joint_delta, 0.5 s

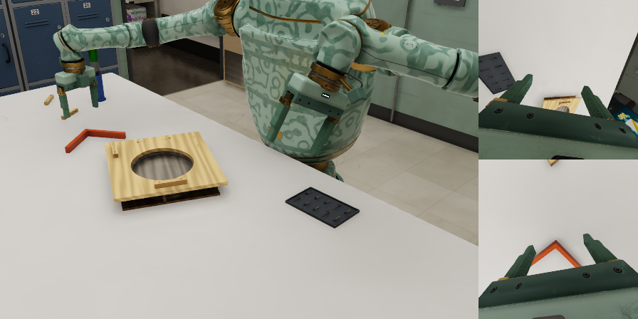R joints 61 65 -42 83 114 -119 -51, 512 -493 839, 0 2 -100, -98 -19 0, 94. L joints 86 86 -55 134 119 -97 -32, 436 327 994, 40 -15 -90, 85 -31 43, 96. Torso joints 230. Base. Camera 1081 906 1402, -58 -67 -46, -75 66 0

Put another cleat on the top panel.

R483503565299436535127500 L500499500500500499501500
